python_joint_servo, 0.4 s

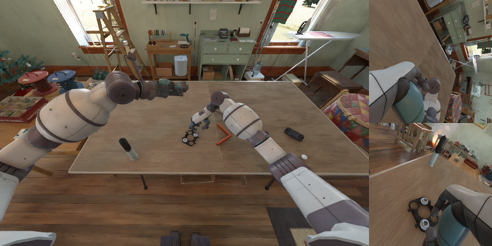R joints 53 28 -39 86 74 -87 -61, 660 -98 826, -5 -5 -100, -12 99 -5, 16, tips 24 33 133, 25 84 136, 9 55 93. L joints 61 50 -46 128 70 -45 129, 599 -16 1194, -1 -100 1, -71 1 71, 26, tips 24 -26 134, 25 -90 135, 9 -54 93. Torso joints 523. Base. Head 0 50. Camera 160 0 1493, 64 0 -77, 0 -100 0
right.servo_j([0.930, 0.480, -0.687, 1.495, 1.297, -1.518, -1.073])
right.gripper.move(0.016)
right.move_thumb(0.024, 0.033, 0.133)
right.move_index(0.025, 0.084, 0.136)
right.move_middle(0.009, 0.055, 0.093)
left.servo_j([1.059, 0.879, -0.803, 2.231, 1.228, -0.789, 2.259])
left.gripper.move(0.026)
left.move_thumb(0.024, -0.026, 0.134)
left.move_index(0.025, -0.090, 0.135)
left.move_middle(0.009, -0.054, 0.093)
torso.move(0.523)
base.move(0.000, 0.000, 0.000)
head.move(0.000, 0.874)

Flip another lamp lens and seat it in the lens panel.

right.servo_j([0.858, 0.579, -0.636, 1.571, 1.318, -1.486, -1.054])
right.gripper.move(0.025)
right.move_thumb(0.024, 0.027, 0.134)
right.move_index(0.024, 0.090, 0.136)
right.move_middle(0.008, 0.054, 0.093)
left.servo_j([1.059, 0.879, -0.803, 2.232, 1.227, -0.789, 2.259])
left.move_thumb(0.024, -0.026, 0.133)
left.move_index(0.025, -0.091, 0.135)
left.move_middle(0.009, -0.054, 0.092)
head.move(0.002, 0.876)
